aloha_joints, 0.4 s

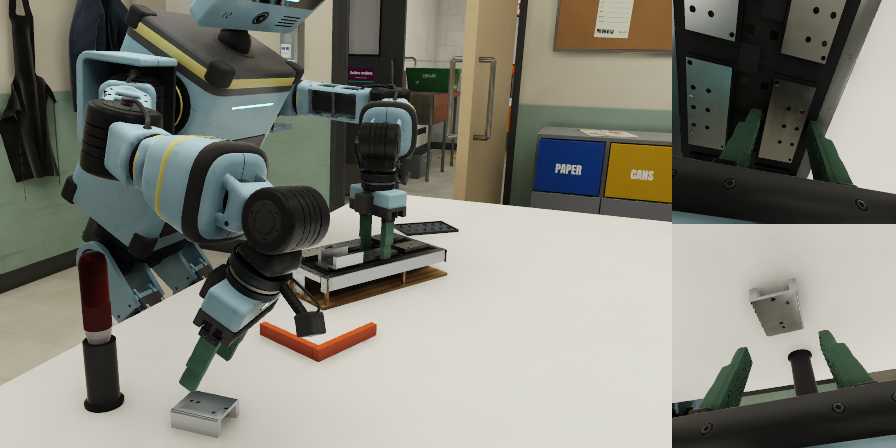R joints 114 58 -97 47 -91 107 -15, 465 -611 79, -47 -3 -88, 6 -100 0, 69. L joints 117 0 -96 80 -91 83 142, 482 -74 73, -1 0 -100, 88 -48 0, 46. Torso joints 368. Base. Camera 851 -1163 422, -37 89 -25, 92 39 2
[2.044, 0.000, -1.684, 1.401, -1.592, 1.448, 2.479, 0.42, 1.997, 1.005, -1.695, 0.817, -1.590, 1.859, -0.265, 0.63, 0.368, 0.000, 0.000, 0.000]

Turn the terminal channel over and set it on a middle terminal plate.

[2.062, 0.002, -1.669, 1.408, -1.577, 1.465, 2.481, 0.42, 1.965, 0.999, -1.693, 0.809, -1.584, 1.830, -0.265, 0.63, 0.368, 0.000, 0.000, 0.000]
